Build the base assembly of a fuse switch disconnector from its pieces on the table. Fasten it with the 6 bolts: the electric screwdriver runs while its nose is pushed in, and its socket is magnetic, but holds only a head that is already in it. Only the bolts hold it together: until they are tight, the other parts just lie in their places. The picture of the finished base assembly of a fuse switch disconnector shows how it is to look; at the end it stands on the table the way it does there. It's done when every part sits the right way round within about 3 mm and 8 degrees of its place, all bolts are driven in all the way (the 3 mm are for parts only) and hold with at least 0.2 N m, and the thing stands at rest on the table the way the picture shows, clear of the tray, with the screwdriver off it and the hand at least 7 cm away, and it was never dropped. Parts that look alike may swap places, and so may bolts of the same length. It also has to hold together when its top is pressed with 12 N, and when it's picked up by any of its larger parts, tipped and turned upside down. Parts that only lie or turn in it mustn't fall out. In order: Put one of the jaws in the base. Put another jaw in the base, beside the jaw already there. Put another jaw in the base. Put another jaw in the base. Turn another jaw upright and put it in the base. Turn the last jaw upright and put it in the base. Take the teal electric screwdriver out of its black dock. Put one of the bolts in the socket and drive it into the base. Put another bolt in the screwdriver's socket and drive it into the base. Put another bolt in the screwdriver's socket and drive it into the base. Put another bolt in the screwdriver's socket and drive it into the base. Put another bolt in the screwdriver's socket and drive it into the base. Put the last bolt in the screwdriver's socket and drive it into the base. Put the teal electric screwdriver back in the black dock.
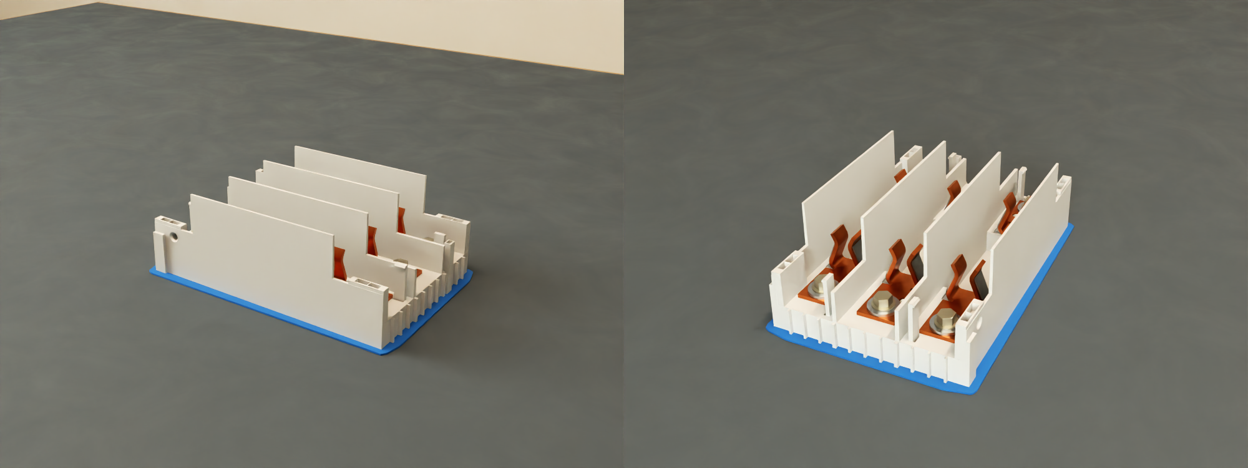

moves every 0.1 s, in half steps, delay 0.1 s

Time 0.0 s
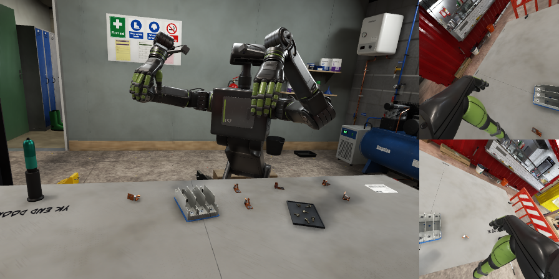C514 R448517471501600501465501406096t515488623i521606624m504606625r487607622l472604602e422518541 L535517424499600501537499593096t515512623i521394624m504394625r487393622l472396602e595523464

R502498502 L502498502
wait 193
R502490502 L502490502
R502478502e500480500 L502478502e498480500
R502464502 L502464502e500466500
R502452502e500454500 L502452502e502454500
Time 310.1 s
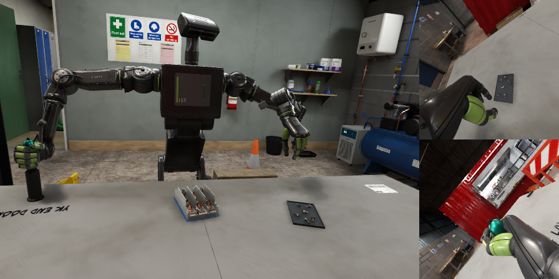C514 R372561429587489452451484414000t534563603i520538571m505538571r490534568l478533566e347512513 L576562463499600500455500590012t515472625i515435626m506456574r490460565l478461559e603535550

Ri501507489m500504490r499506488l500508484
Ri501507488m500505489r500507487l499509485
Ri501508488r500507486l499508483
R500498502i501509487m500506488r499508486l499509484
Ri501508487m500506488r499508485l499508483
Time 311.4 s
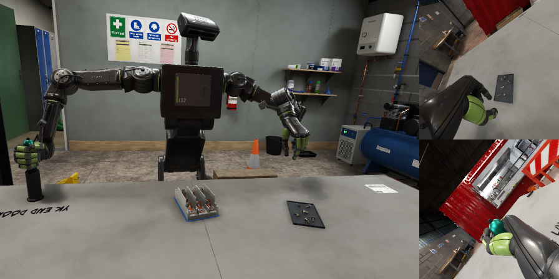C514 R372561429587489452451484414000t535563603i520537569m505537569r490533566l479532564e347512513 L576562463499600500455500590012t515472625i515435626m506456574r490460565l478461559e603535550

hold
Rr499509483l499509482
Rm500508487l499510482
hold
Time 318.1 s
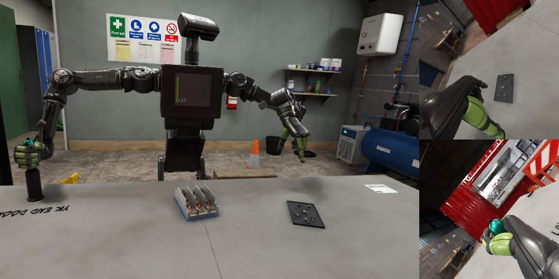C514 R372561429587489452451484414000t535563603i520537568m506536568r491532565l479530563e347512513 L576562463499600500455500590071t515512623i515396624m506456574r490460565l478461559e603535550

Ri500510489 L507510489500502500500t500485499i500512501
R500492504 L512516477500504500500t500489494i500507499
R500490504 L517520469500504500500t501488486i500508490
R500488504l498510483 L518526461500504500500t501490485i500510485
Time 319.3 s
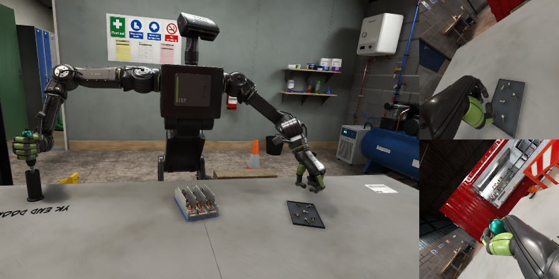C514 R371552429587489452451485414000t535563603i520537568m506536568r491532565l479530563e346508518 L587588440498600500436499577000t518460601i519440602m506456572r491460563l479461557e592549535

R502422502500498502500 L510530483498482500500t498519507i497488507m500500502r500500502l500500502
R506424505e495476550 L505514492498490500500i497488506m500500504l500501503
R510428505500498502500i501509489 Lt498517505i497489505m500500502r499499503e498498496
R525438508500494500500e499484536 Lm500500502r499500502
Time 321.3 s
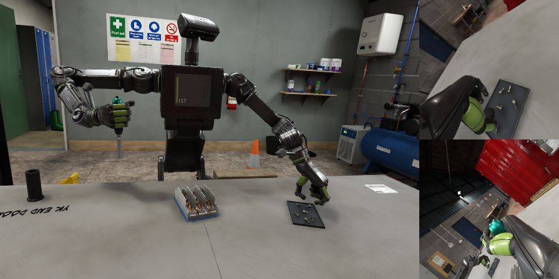C514 R447525448596488525523485404000t535563603i520537568m506536568r491532565l479530563e348510510 L589594436499600499427500569017t517476606i517431608m506457574r490460566l479461560e587552529

R599492519500474502500e531526428
R598492521500474502500
R596488525498474502500
R596490527500474502500
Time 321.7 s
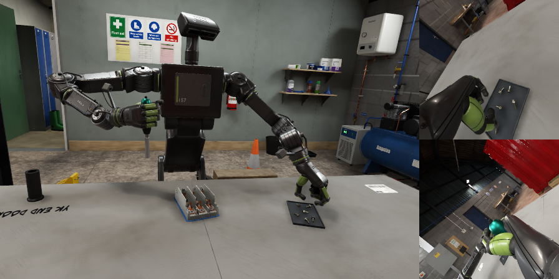C514 R466523453590488541539485409000t535563603i520537568m505536568r491532565l479530563e353514498 L589595436499600499427500569017t517476606i517431608m506457574r490460566l479461560e587552529

R598490525500474502500
R598490523500474502500
R597490521500474502500
R595490521500474502500m500509488
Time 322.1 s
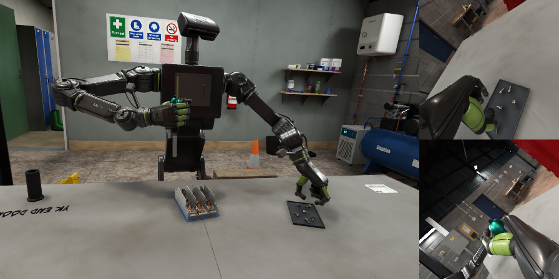C514 R487522458580488559557485419000t535563603i520537568m505536568r491532565l479530563e366519482 L589595436499600499427500569017t517476606i517431608m506457574r490460566l479461560e587551529

R597490521498474502500
R598492521498474502500
R598494523500474502500e604486441
R588494522500478500500
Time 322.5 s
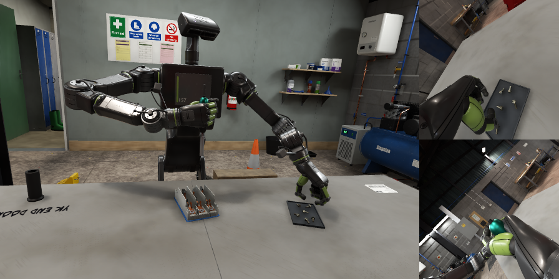C514 R511521464564489576574486435000t535563603i520537568m505536568r491532565l479530563e391519464 L589595436499600499427500569017t517476606i517431608m506457574r490460566l479461560e587551529

R575492519500480500500
R551494515498486502500
R531494511498492502500
R514494505
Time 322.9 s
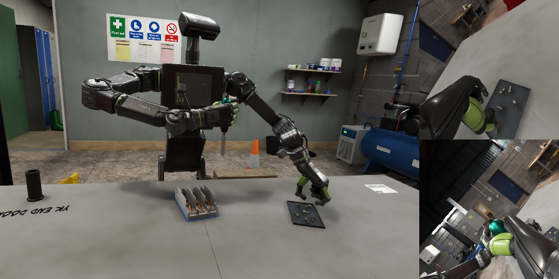C514 R523520467556489582581485443000t535563603i520537568m505536568r491532565l479530563e404517459 L589595436499600499427499569017t517476606i517431608m506457574r490460566l479461560e587551529

hold
hold
R496496502498500500500
Rm500509488
R498498502
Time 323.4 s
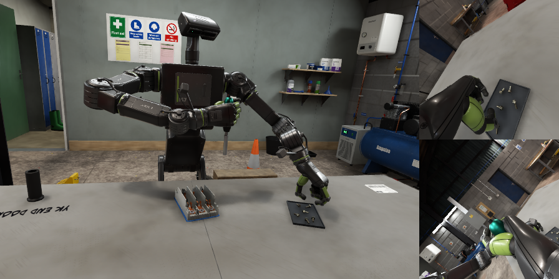C514 R524520467555489583581485444000t535563603i520537568m505536568r491532565l479530563e406517459 L589595436499600499427499569017t517476606i517431608m506457574r490460566l479461560e587551529

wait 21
Rl498510484
hold
hold
hold
Rr500510485
hold
hold
Rr499510485
hold
hold
Rl499510483
hold
hold
hold
hold
hold
hold
hold
hold
hold
hold
hold
Rl498510484
hold
hold
Rr498510485
hold
hold
Rr499510485
Rl499510484
hold
hold
hold
hold
hold
hold
hold
hold
hold
hold
hold
Rr500510485
hold
hold
hold
Rm500509489r499510485
Ri500510489
hold
hold
hold
hold
hold
hold
Rm500509488
hold
Ri501509489
hold
L496504502
Rl498510484 L494514501500502500500
L492526503500504498500
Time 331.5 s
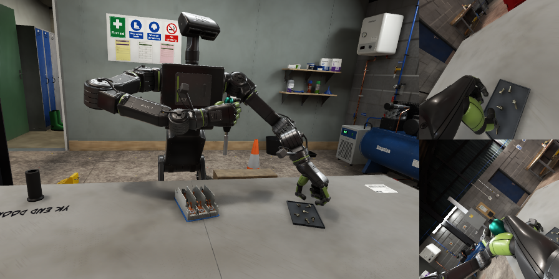C514 R524520467555489583581485444000t535563603i520537568m506536568r491532565l479530563e406517459 L589595436499600499427500569017t517476606i517431608m506457574r490460566l479461560e587551529

L491534505500504498500
L493532505
L496524504
L496516502
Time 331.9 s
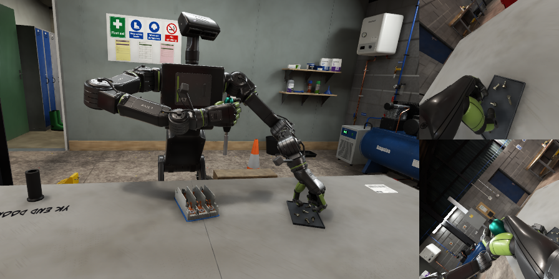C514 R524520467555489583581485444000t535563603i520537568m506536568r491532565l479530563e406517459 L588602436499600500429500570017t517476606i517431608m506457574r490460566l479461560e585554530

Rr498510485l499510484 L496510502
L498504502
hold
Rr499510485
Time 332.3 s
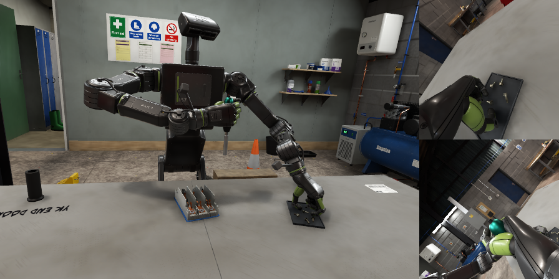C514 R524520467555489583581485444000t535563603i520537568m506536568r490532565l479530563e406517459 L588605437499600500429500570017t517476606i517431608m506457574r490460566l479461560e584555530

L498496502
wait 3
L498498502
L498500502
Ri501509489
hold
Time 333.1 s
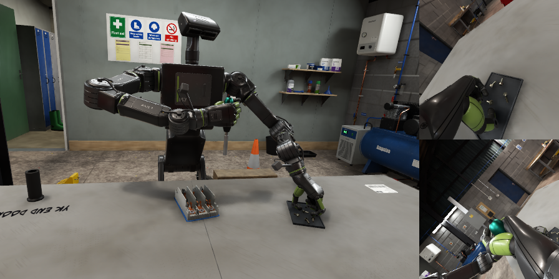C514 R524520467555489583581485444000t535563603i520537568m506536568r491532565l479530563e406517459 L588605437499600499429500570017t517476606i517431608m506457574r490460566l479461560e584555531

L498498502
hold
Li500499500
Rl498510484 Le490514499
Rr500510485 Lt501491500i501505500
L498500502i501508500
Lt500499499i500502499m500500499r500500499l500500499
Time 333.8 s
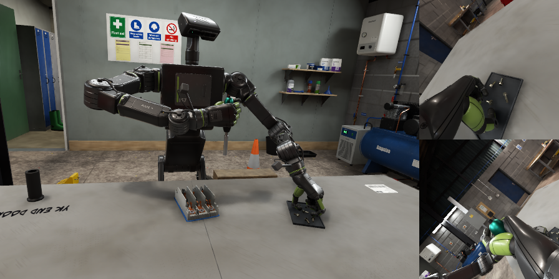C514 R524520467555489583581485444000t535563603i520537568m506536568r491532565l479530563e406517459 L588606437499600499429500570016t517474606i517431607m506456574r490460566l479461560e583557531

Lt500499498i500503498m500500497r500500497l500500497
Rr499510485l499510484 Lt500497498i500504498l501500497
Lm500500497r500500497
Lt501496499i501504499m500500497r500500497l501499497
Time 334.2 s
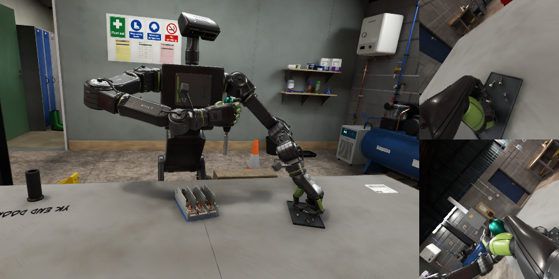C514 R524520467555489583581485444000t535563603i520537568m506536568r491532565l479530563e406517459 L588606437499600500429500570007t517469605i518437606m506456572r490460564l479461557e583557531

Rm499508488 Lt501497500i501503500m500500497
Lt500497500i500503500m500500497r500500497l500500498
Lt500497500i500503500m500500497r500500497l500500498
Lt500497500i500503500m500500497l500500498
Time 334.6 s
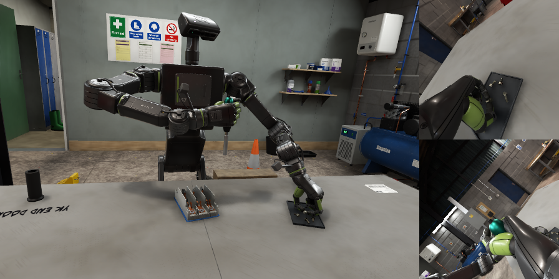C514 R524520467555489583581485444000t535563603i520537568m505536568r491532565l479530563e406517459 L588606437499600500429500570000t518464604i519442605m506457568r490460561l479460555e583557531

Lt500497500i500503500m500500497r500499497l500499498
Lt500497499i500503500m500500497l500499498
Lt500497499
Lt500499500i500501500m500500501r500500501l500500501
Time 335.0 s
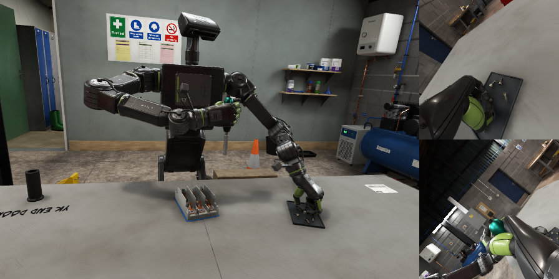C514 R524520467555489583581485444000t535563603i520537568m505536568r491532565l479530563e406517459 L588606437499600499429500570000t518461604i519444606m506456564r490459557l478459552e583557531

L498496502t499502502i499498502m500500507r500501509l500501505
Rl498510484 Lt499503502
Rm500509488 Lt499503502i499498502m500500505
Lt500498501i500502501m500500505l501501504
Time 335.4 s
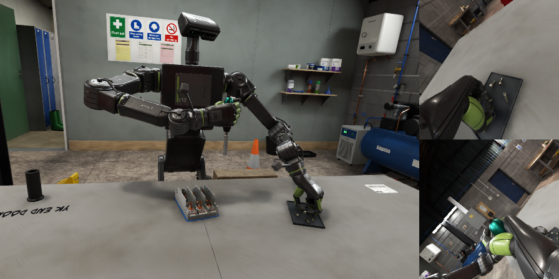C514 R524520467555489583581485444000t535563603i520537568m505536568r491532565l479530563e406517459 L588606437499600499429500570000t517462606i519444607m506457569r490460564l478460556e583557531

Lt500495500i500504500
L500498502i500505500
Rl499510484 Lt500500499i500501500
Rr498510485 Lt501498498i501502498r500500499
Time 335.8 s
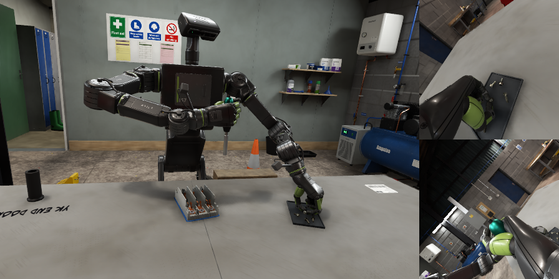C514 R524520467555489583581485444000t535563603i520537568m505536568r491532565l479530563e406517459 L588605437499600499429500570000t517460607i519445608m507457574r490460566l479461559e583557531

Lt501496497i501504497m500500497r500500497l500500498
Lt501494497i501506497
Rr499510485 Li501505497m500500497r500500497l501500497
Li501505497m500500497r500500497l501499497
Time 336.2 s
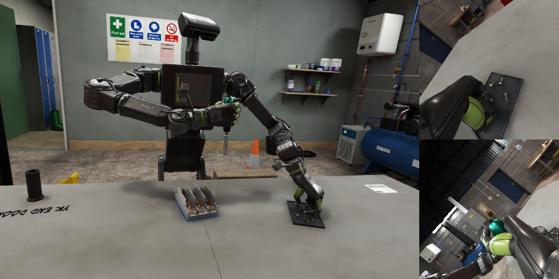C514 R524520467555489583581485444000t535563603i520537568m505536568r490532565l479530563e406517459 L588606437499600499429500570000t518460606i519446607m507457572r490460564l479461558e583557531

Lm500500497r500500497
Lm500500497r500500497l500500498
Lm500500497r500500497l500500498
Lm500500497l500500498
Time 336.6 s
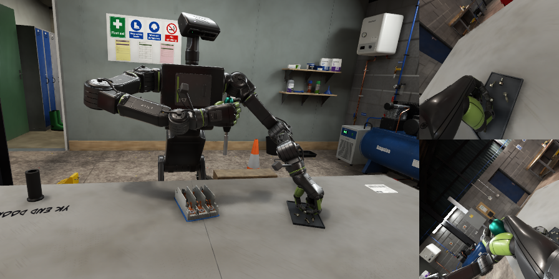C514 R524520467555489583581485444000t535563603i520537568m505536568r491532565l479530563e406517459 L588606437499600499429500570000t518460606i519446608m507457568r490460560l479460555e583557531

Lm500500497r500499498l500499498
Ll500499498
Rm500509488 Lm500499498r499499499
Lr499499499l500499499
Lm500499499
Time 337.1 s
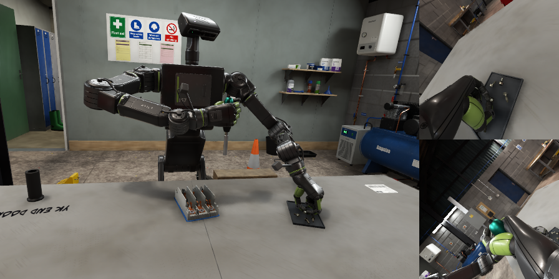C514 R524520467555489583581485444000t535563603i520537568m505536568r491532565l479530563e406517459 L588606437499600499429500570000t518460606i519446608m507456564r490459557l479459552e583557531

Lm500499499r500499499l500499499
Rr500510485 Lr500499499
Lr500498499
hold
Rr499510485l498510484
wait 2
L498496502
L498492500
Rl499510484 L498486500
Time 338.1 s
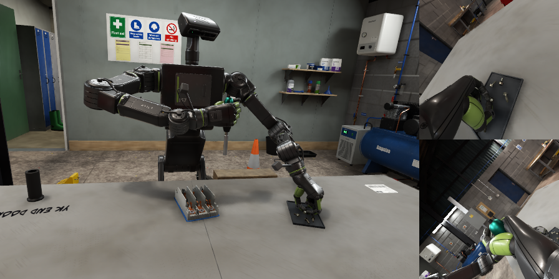C514 R524520467555489583581485444000t535563603i520537568m505536568r491532565l479530563e406517459 L588605437499600500429500570000t518460606i519446608m507455563r490457556l478458551e583557531

L498478502
L498474502
L498476502
L498482502
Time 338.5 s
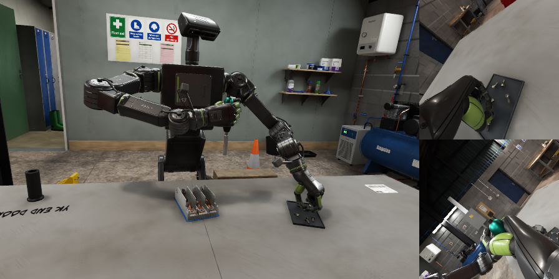C514 R524520467555489583581485444000t535563603i520537568m505536568r491532565l479530563e406517459 L588602437499600499429500570000t518460606i519446608m507455563r490457556l478458551e584556531

hold
hold
hold
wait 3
L498494502t502491495i502509494m500500501r500500501l500500501
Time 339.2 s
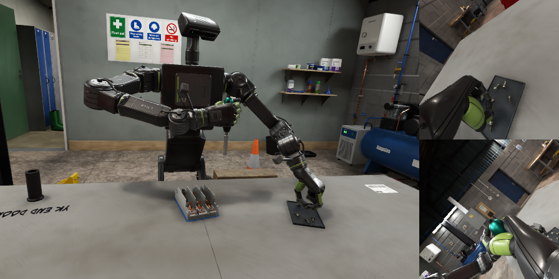C514 R524520467555489583581485444000t535563603i520537568m505536568r491532565l479530563e406517459 L588600437499600499429500570000t518460606i519446608m507455563r490457556l478458551e584555531

L498488502t502485491i503515490
L498480502498502502500t503482489i503517487
L491472505495504508500i503518487r500500499
L483470510492506517500
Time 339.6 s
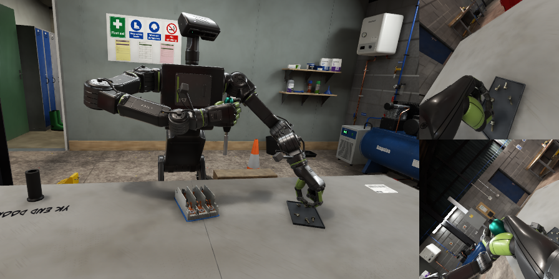C514 R524520467555489583581485444000t535563603i520537568m505536568r491532565l479530563e406517459 L587598437498600498430500571000t518459606i519446608m507455563r490457557l478458552e585555531

L472470516489510529500m500500499l501500499
L464472523485514537500t503482488
L457476526480518544500
Rr498510485 L455480528477520550500
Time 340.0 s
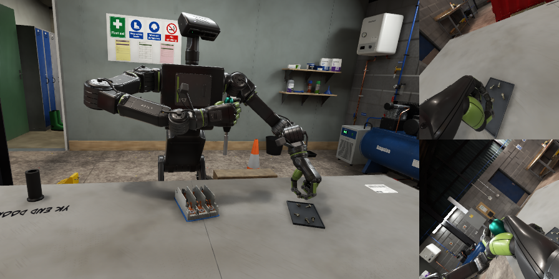C514 R524520467555489583581485444000t535563603i520537568m505536568r491532565l479530563e406517459 L580592440475596490437492577000t518459606i519446608m507455563r490457556l478458551e589554538

L453480528477520552500
R502496502 L453482528477520552500
R512496505r499510485 L453484528477520550500
R527496509 L453486526479518550500
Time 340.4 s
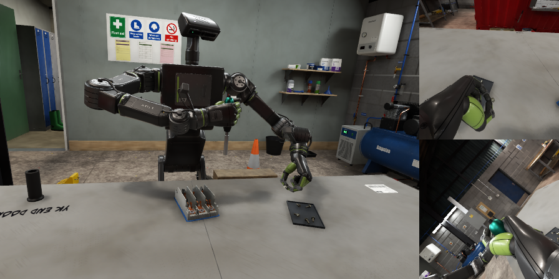C514 R525520468555489583581485444000t535563603i520537568m505536568r490532565l479530563e407517458 L567587446436574481457485589000t518459606i519446608m507455563r490457556l478458551e592555554

R547496512l498510484 L451486526479518552500
R559496515 L449486526477520552500
R563496518498500502500 L451486526477520552500
R553496515 L449484526477520550500
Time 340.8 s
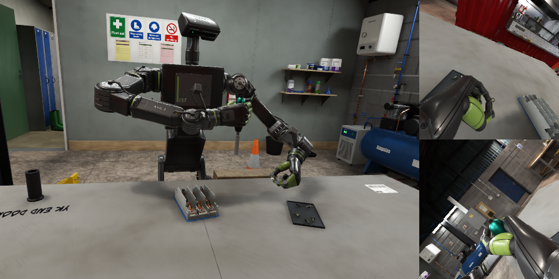C514 R537520470555489583582485444000t535563603i520537568m505536568r491532565l479530563e418519457 L556583451411541483475487596000t518459606i519447608m507455563r490457556l478458551e585562559

R537494511l499510484 L447484525477518550500
R519496508 L444484523478518548500
R506496505 L444480519480518542500
L447474513485514535500
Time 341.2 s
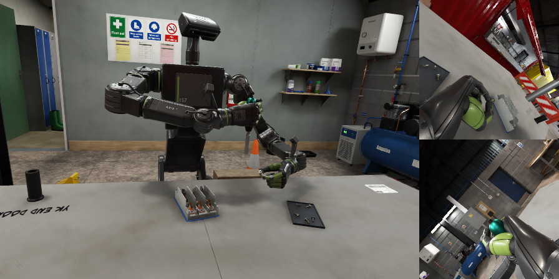C514 R543519472555490583582485444000t535563603i520537568m505536568r491532565l479530563e424519457 L545579456401506492491497600000t518459606i519447608m507455563r490457556l478458551e573572558

L453470510490510523500
L461470507495506514500
Ri501510490 L470472503
Rr500510485 L478478502
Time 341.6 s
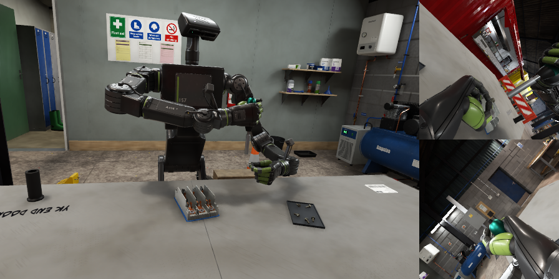C514 R543519472555490583582485444000t535563603i520537568m505536568r491532565l479530563e424519457 L536572457400493496496502600000t518459606i519447608m507455563r490457556l478458551e568575558

L486486501
L492492501
hold
hold
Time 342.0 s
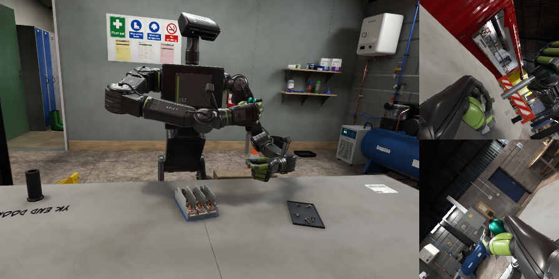C514 R543519472555490583582485444000t535563603i520538568m505536568r491532565l479530563e424519457 L535571457400493496496501600000t518459606i519447608m507455563r490457556l478458551e568575558

Ri500509489r499510485
hold
hold
hold
Ri501509489
Lt503482489
hold
hold
Li504518486
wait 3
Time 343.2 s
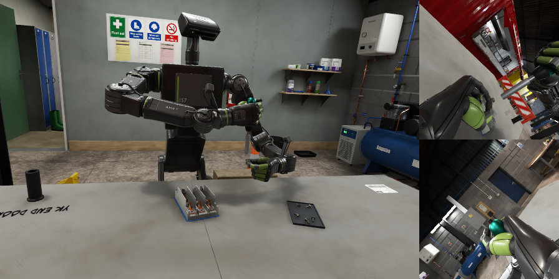C514 R543519472555490583582485444000t535563603i520537568m505536568r491532565l479530563e424519457 L535571457400493496496501600000t518459606i519446608m507455563r490457556l478458551e568575558

hold
hold
hold
hold
Rr498510485
hold
hold
Li504518485
hold
Rr499510485
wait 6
Rr500510485
hold
hold
hold
hold
Ri501509488
hold
hold
hold
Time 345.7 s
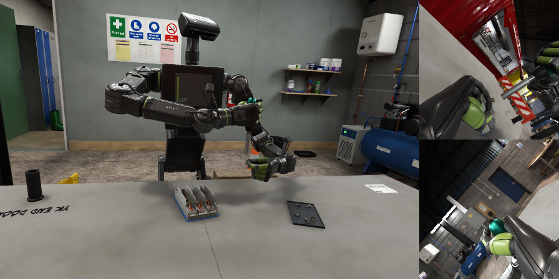C514 R543519472555490583582485444000t535563603i520537568m505536568r491532565l479530563e424519457 L535571457400493496496501600000t518459606i519446608m507455563r490457556l478458551e568575558

Rr499510486
L496496502500504500500
L496496502500512500500
L498496500500522500500
Ri501509489 L498494500500532500500t503483489
L494492499500544500500
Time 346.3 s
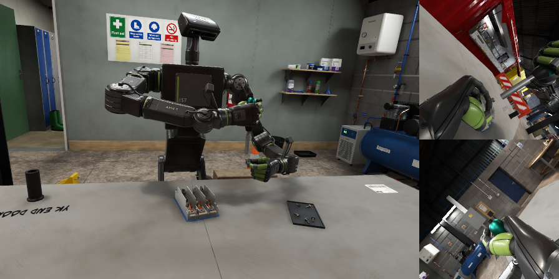C514 R543519472555490583582485444000t535563603i520537568m505536568r491532565l479530563e424519457 L534570458401493508508501600000t518459606i519446608m507455563r490457556l478458551e570573551

L494490499500552498500
L494490499498550498500
L494492501498544500500
L494492501500534500500
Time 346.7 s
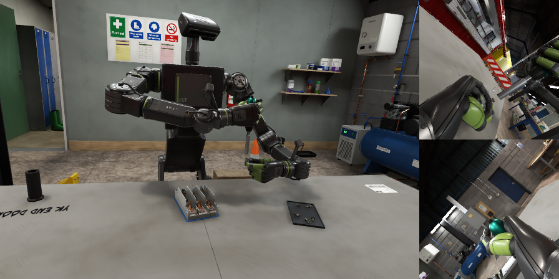C514 R543519472555490583582485444000t535563603i520537568m505536568r491532565l479530563e424519457 L534569458410493543543502590000t518459606i519446608m507455563r490457556l478458551e572567532

Rr498510485 L496494502500522498500
L498496502500512498500
hold
Rr499510485
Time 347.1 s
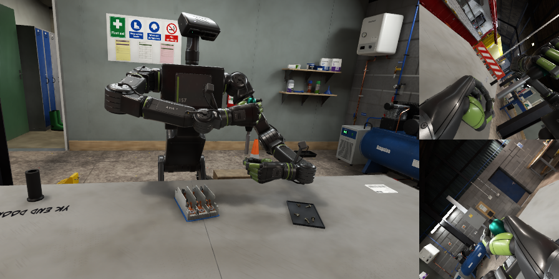C514 R543519472555490583582485444000t535563603i520537568m505536568r490532565l479530563e424519457 L533569459417493555555501583000t518459606i519446608m507455563r490457556l478458551e571564526

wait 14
Rr500510485
hold
hold
hold
Rr499510485
Rl498510485
hold
L496496502
L496492502
Rl499510484 L496488504
L498488504
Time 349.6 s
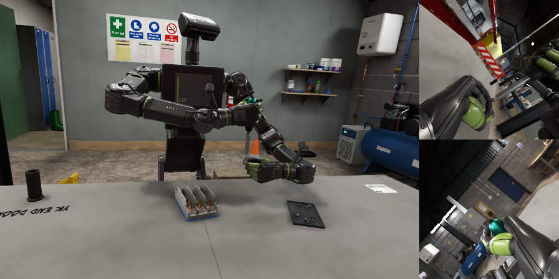C514 R543519472555490583582485444000t535563603i520537568m505536568r491532565l479530563e424519457 L533568459417493555555501583000t518459606i519446608m507455563r490457556l478458551e571564526

L496490502
L496490502
hold
L498496502
